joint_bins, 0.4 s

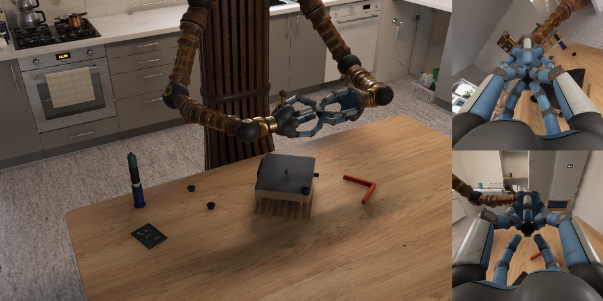R joints 53 44 -75 82 130 -70 49, 705 -70 1090, 0 100 0, 70 0 -71, 49, tips 0 -35 179, 34 0 179, 0 34 179, -35 0 179. L joints 41 36 -64 84 118 -66 10, 705 -38 1090, 0 -100 0, -100 0 0, 18, tips 0 18 179, 19 0 180, 0 -19 180, -19 0 179. Torso joints 437. Base. Camera 1919 -975 1832, -78 35 -51, 43 90 -4

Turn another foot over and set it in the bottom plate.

127 128 128 128 127 129 128 64 128 128 128 128 128 128 128 128 128 128 128 128 128 128 128 128 128 128 128 4 128 128 128 128 128 128 128 129 127 128 128 128 128 128 128 128
